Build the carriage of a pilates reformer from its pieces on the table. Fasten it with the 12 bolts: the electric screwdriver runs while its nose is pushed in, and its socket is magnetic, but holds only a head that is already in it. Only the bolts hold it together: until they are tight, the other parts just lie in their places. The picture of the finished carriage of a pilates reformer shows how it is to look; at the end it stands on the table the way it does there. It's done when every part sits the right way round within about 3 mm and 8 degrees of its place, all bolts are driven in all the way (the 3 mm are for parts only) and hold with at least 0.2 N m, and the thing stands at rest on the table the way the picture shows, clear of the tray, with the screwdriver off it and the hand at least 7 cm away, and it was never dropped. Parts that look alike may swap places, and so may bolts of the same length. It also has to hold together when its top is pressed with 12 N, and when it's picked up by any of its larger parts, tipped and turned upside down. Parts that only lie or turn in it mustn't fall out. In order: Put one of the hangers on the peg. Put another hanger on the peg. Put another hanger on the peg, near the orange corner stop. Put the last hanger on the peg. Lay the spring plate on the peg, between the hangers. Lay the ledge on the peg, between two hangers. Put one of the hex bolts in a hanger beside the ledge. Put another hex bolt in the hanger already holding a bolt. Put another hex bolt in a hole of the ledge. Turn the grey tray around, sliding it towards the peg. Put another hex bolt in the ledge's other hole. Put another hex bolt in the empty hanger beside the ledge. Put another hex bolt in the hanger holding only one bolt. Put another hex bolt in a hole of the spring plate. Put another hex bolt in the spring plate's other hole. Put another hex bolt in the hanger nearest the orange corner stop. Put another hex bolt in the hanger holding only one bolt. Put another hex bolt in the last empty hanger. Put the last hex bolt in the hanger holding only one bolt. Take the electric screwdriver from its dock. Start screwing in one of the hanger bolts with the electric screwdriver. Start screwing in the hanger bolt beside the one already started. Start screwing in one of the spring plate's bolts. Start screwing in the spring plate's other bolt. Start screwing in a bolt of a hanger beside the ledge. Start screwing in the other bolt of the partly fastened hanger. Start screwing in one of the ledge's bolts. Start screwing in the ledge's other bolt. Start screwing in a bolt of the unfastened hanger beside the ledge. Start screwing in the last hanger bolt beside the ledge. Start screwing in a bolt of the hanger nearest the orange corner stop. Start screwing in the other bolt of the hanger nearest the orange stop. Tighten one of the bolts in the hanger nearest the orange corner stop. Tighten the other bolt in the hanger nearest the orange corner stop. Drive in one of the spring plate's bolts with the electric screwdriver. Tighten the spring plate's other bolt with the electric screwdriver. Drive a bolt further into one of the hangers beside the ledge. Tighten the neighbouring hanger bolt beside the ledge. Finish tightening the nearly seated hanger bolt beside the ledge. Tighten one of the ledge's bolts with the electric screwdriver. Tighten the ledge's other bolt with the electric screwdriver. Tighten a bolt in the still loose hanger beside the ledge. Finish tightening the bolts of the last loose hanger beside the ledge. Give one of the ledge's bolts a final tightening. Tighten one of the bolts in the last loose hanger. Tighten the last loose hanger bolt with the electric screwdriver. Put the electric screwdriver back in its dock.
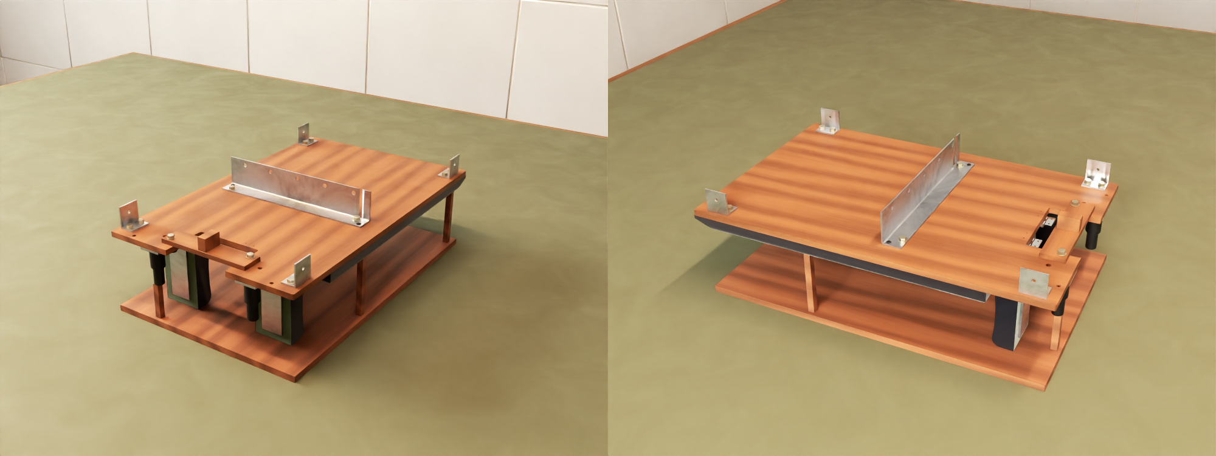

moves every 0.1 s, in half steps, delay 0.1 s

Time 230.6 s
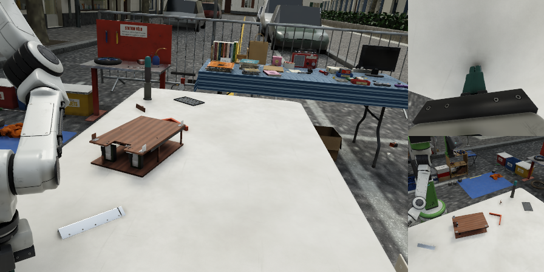C521 R424619361501600500581500558000e408536439

R502458535500506502500
R506468560500508502500e528512570
R508480581502512500500
R508488593502514500500
R508492597500514500500
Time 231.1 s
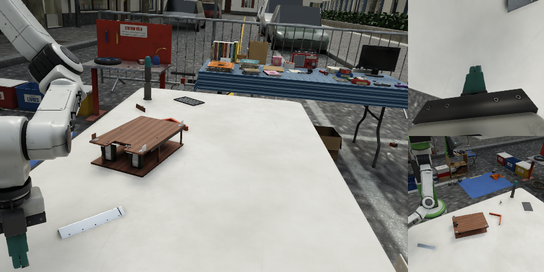C521 R425609373501600500585500553000e415539455

R509494601500514500500e509520601
R509496601502514500500
R509494599502514500500
R510492597502514502500
R508492597502514502500e492502592
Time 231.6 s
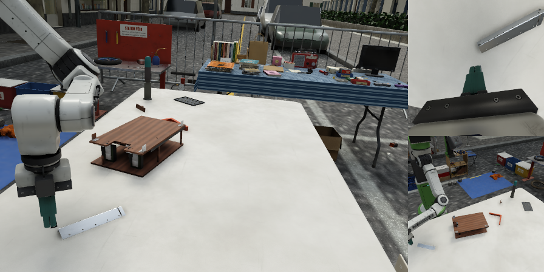C521 R427608397501600499590500543000e416545482

R508494597502514500500
R510494597502514500500
R510492595502514500500
R512492595500514500500e485480587
R512492595500514500500
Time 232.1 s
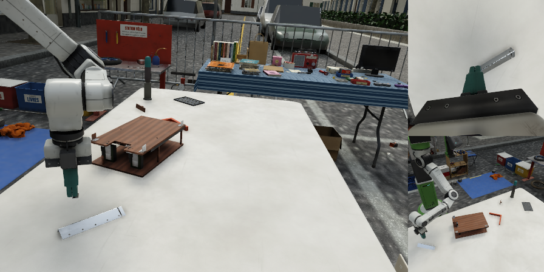C521 R430606423500600500595500531000e412545507

R512492597502514500500
R508494597502514502500
R508494597502514502500
R510492597500514500500
R510488597500514500500
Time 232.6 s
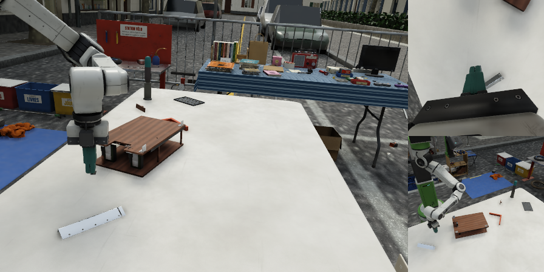C521 R433604452500600500599500517000e406538530

R508482593500512500500
R509474589502512500500
R509470587502512500500
R507470587500512500500
R507472588500514500500
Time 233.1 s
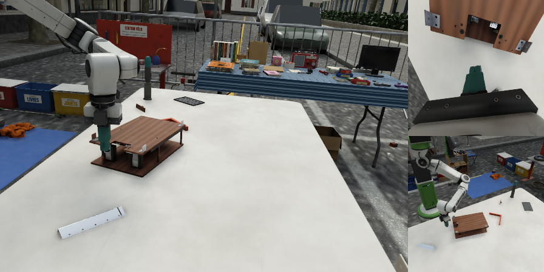C521 R435598477501600500600499504000e396528549

R506480592500514500500e459452552
R506490596500514502500
R507496599500512502500
R510498597500512500500
R510504595500514500500
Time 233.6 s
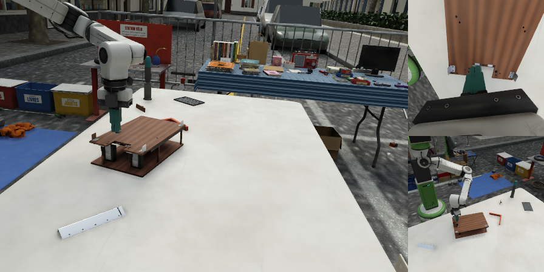C521 R437594502500600500600500492000e384516563

R510508595502514500500
R510506595502514500500
R508500597500514500500
R506496596500512498500
R508496597500512498500e471476515
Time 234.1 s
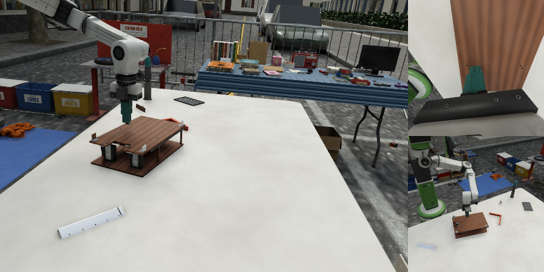C521 R440595528499600500598501479000e373510569

R510498595500514500500
R510500595500514500500
R509502587500512500500
R507500576500512500500
R506500558500510498500
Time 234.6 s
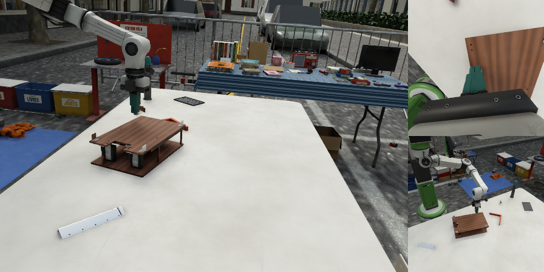C521 R443595554500600500594500467000e368506571

R505500539502506498500
R503500519
R501498504
R500498500500500500500
hold
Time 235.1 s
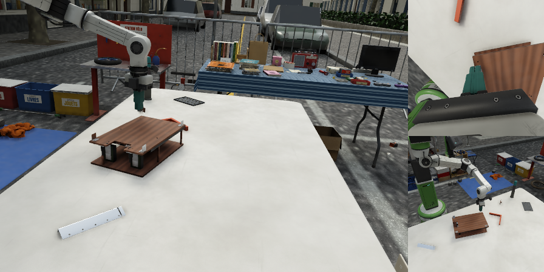C521 R444595563500600500593500462000e367506572

hold
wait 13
R500500500
R500506502
R500514502
R500520502
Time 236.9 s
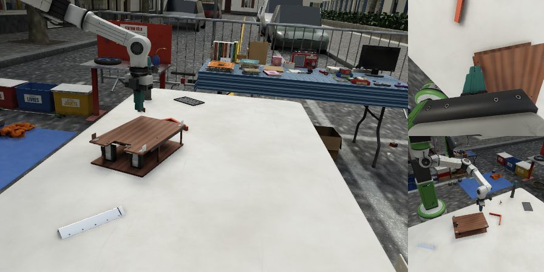C521 R444596563500600500593500462000e367507571

R500522502e507508497
R500518500
R500512500
R500508500
R500506500
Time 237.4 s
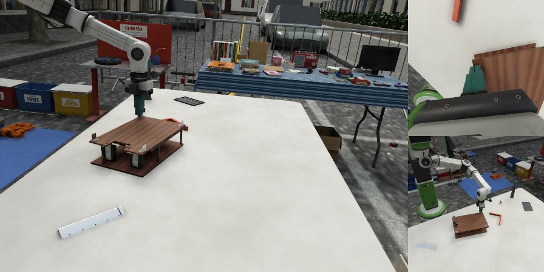C521 R444600564500600500593500462000e368509571

R500504500
hold
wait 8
R500500500500500500514
R500500500500500500512
hold
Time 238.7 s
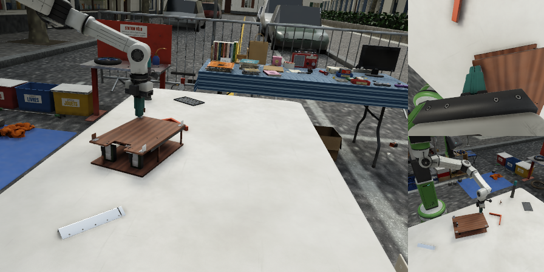C521 R444601564500600500593500462000e368510570

hold
hold
R500494500
R500490500
R500482500
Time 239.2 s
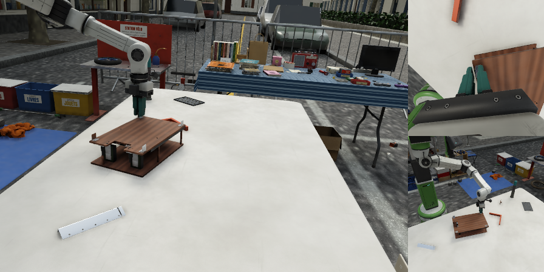C521 R444601564500600500593500462012e368510570

R500474498500500500540
R500466500500500500540
R500464502500500500540
R500470502500500500540
R500478500500500500540
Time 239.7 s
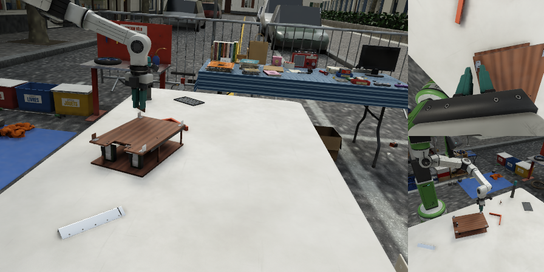C521 R444594564500600500593500462019e367506572

R500488498500500500540
R498494500500500500533
R498498500
R500500500
hold
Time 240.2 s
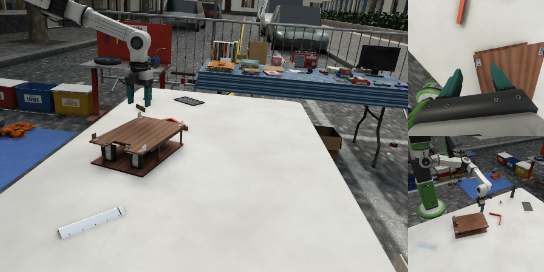C521 R444591564500600500593500462069e366504572

hold
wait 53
R498498498500500500524
R501500484
R502500468500502500500e508494499
R499500445500506502500
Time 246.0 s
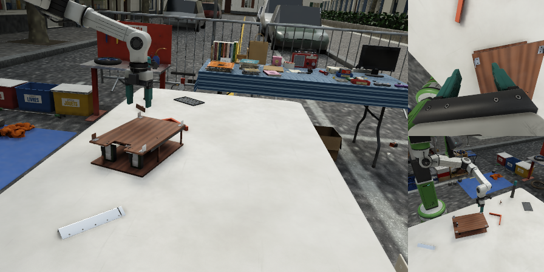C521 R444591563500600500593500462071e367504572

R501500425500510500500
R500500409498512500500
R499500402500512500500e528502493
R499500402500510500500
R501502403500510500500
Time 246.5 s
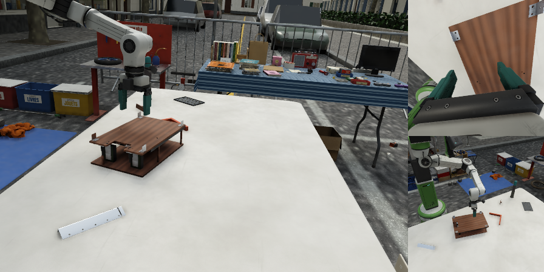C521 R444591539500600501588500453094e372504571

R501502403500512500500
R500500405500512500500
R500500405500512502500e553508477
R501500403498512502500
R501500403500510500500
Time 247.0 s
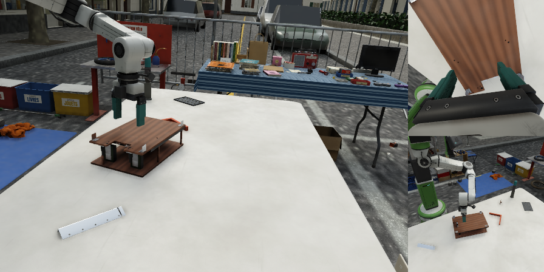C521 R444591516500600500584500445094e384507566

R500502405500510500500
R501502403500512500500
R499502400500512500500
R497502400500512500500e563516450
R497504402498512500500
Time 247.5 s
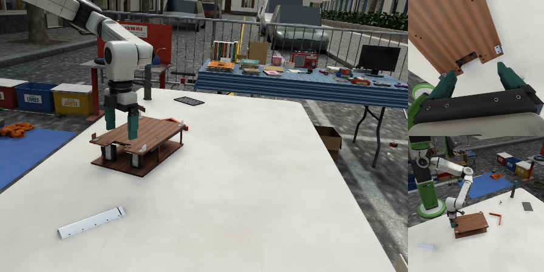C521 R444592489500600500577501437094e399512555

R498502404498510500500
R500502405500510500500
R501502403500512500500
R501500403500512500500
R503498403500512500500e552506422
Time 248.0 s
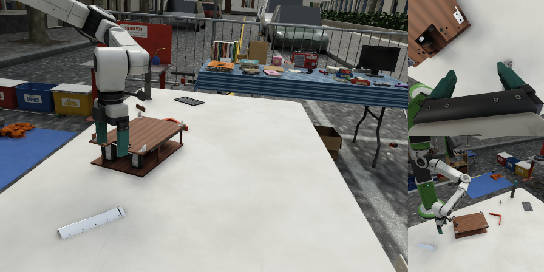C521 R443593460500600500569500428094e415517538

R505498403500510500500
R501500403498510498500
R496502404498512498500
R496500408500512500500
R498500418500510500500
